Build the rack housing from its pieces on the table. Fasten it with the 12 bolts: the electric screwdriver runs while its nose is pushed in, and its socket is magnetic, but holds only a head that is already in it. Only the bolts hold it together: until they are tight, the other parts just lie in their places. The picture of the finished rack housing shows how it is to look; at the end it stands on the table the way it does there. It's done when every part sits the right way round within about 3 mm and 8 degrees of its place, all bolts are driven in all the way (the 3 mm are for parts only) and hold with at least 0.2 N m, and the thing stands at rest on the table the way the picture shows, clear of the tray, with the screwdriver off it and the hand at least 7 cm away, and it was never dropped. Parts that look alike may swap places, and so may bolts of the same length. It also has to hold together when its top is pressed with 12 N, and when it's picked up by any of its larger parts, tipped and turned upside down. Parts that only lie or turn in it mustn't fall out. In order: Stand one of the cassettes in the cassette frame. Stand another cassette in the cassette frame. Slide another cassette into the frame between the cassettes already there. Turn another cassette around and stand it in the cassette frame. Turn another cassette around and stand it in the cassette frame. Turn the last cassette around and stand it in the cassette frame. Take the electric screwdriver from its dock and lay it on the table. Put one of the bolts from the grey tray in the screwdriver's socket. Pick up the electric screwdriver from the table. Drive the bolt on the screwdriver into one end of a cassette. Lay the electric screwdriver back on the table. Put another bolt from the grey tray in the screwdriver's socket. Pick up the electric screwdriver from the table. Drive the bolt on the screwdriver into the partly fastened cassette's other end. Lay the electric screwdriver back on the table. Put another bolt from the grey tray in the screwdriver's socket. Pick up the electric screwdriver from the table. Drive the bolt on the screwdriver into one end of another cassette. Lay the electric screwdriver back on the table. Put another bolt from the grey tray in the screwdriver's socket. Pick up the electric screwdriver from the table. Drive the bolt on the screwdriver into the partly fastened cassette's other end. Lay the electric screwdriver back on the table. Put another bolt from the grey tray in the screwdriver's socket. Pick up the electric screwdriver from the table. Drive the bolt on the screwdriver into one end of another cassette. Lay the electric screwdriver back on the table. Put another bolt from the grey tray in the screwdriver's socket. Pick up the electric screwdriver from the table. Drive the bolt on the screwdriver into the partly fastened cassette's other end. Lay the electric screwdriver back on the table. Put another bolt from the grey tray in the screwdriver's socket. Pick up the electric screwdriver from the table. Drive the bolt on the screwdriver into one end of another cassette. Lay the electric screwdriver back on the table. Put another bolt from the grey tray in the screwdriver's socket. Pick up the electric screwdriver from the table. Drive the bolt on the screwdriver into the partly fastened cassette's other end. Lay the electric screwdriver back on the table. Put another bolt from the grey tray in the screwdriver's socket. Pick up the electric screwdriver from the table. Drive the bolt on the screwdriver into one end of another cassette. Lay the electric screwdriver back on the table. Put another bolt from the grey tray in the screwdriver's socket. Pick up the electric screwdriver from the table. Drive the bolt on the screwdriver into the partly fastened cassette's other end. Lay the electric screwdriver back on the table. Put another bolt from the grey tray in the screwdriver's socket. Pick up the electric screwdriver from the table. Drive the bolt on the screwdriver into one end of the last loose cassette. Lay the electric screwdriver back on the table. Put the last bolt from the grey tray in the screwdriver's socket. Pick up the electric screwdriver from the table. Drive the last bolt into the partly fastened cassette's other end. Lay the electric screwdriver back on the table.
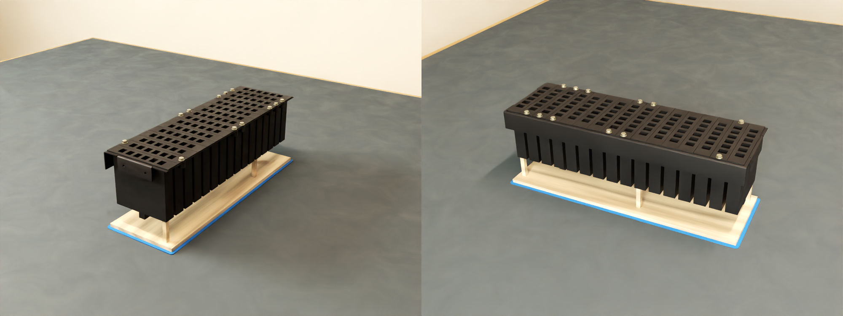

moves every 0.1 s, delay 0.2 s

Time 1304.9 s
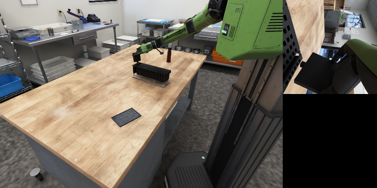C533 R491604563427549547442489419048t516505625i514591626m506545563r490543556e584543518

Rt501530496i503471498
hold
Rt500530497
hold
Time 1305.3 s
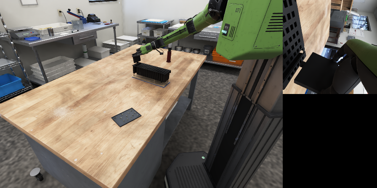C533 R490604563427547550442496419048t516505624i515591626m506545563r490543556e584543518

hold
hold
hold
hold
hold
